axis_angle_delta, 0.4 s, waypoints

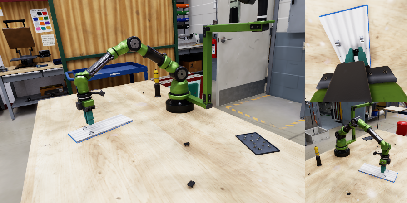R 527 -18 48, -1 0 -100, 24 -97 -1, 17. Camera 621 1013 473, -38 -86 -33, -90 43 -8

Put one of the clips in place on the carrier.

position: 0.0 0.0 -0.5; rotation: -0.29 -0.52 -0.80 0.2; gripper: 1.1
